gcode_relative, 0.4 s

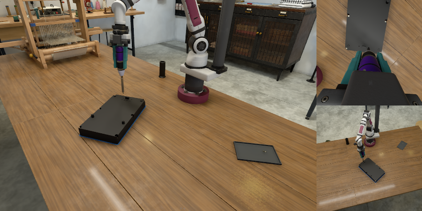R 346 -165 214, 16 10 -98, 55 -83 0, 35. Camera 803 615 538, -57 -64 -52, -75 66 1

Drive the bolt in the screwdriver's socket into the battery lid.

G91 G1 X1.1 Y-0.2 Z-13.1 A0.0 B0.0 C0.0 S0.0
